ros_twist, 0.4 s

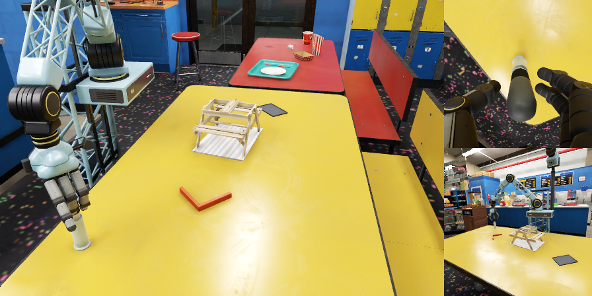R 212 -670 164, 0 1 -100, 77 -63 0, 62, tips 0 -43 176, 30 42 178, 0 42 178, -30 125 157. Base. Camera 729 -1325 729, -13 86 -49, 99 14 -1

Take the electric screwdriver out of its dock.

twist: {linear: {x: -0.001, y: 0.001, z: -0.054}, angular: {x: 0.00, y: 0.00, z: 0.00}}
gripper: {position: 0.062}
thumb: {thumb_x: 0.000, thumb_y: 0.000, thumb_z: 0.000}
index: {index_x: 0.000, index_y: 0.000, index_z: 0.000}
middle: {middle_x: 0.000, middle_y: 0.000, middle_z: 0.000}
ring: {ring_x: 0.000, ring_y: 0.000, ring_z: 0.000}
cmd_vel: {linear: {x: 0.000, y: 0.000}, angular: {z: 0.000}}
